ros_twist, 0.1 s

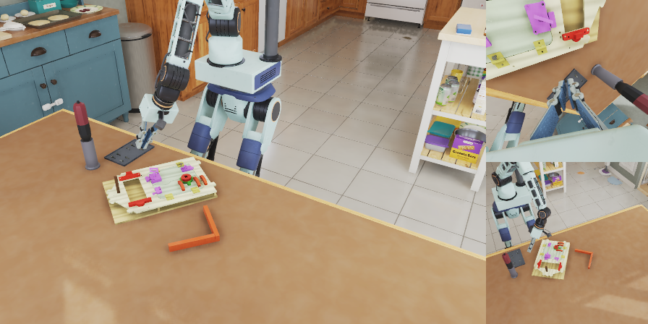R 530 18 94, 9 -50 -86, 84 -42 33, 6. Base. Camera 1338 923 773, -71 -46 -54, -54 84 0

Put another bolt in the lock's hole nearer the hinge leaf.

twist: {linear: {x: 0.021, y: 0.064, z: 0.019}, angular: {x: 0.55, y: -0.35, z: -0.32}}
gripper: {position: 0.007}
cmd_vel: {linear: {x: 0.000, y: 0.000}, angular: {z: 0.00}}
